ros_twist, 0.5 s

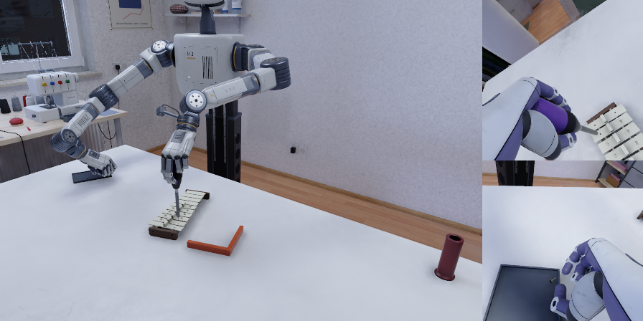R 494 -273 16, -29 -15 -95, -47 88 0, 7, tips 17 32 107, 18 63 108, 6 43 75, -10 40 66, -21 39 59. L 724 212 190, -1 1 -100, -100 0 1, 27, tips 14 -23 124, 23 -65 125, 6 -65 125, -10 -44 56, -22 -42 51. Base. Camera 1510 714 617, -87 -33 -38, -36 93 1

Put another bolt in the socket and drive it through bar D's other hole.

right_twist: {linear: {x: 0.000, y: 0.000, z: 0.000}, angular: {x: 0.00, y: 0.00, z: 0.00}}
right_gripper: {position: 0.006}
right_thumb: {thumb_x: 0.000, thumb_y: 0.000, thumb_z: 0.000}
right_index: {index_x: 0.000, index_y: 0.000, index_z: 0.000}
right_middle: {middle_x: 0.000, middle_y: 0.000, middle_z: 0.000}
right_ring: {ring_x: 0.000, ring_y: 0.000, ring_z: 0.000}
right_little: {little_x: 0.000, little_y: 0.000, little_z: 0.000}
left_twist: {linear: {x: -0.003, y: -0.004, z: -0.020}, angular: {x: 0.00, y: 0.00, z: 0.00}}
left_gripper: {position: 0.012}
left_thumb: {thumb_x: 0.000, thumb_y: 0.000, thumb_z: 0.000}
left_index: {index_x: 0.000, index_y: 0.000, index_z: 0.000}
left_middle: {middle_x: 0.000, middle_y: 0.000, middle_z: 0.000}
left_ring: {ring_x: 0.000, ring_y: 0.000, ring_z: 0.000}
left_little: {little_x: 0.000, little_y: 0.000, little_z: 0.000}
cmd_vel: {linear: {x: 0.000, y: 0.000}, angular: {z: 0.000}}
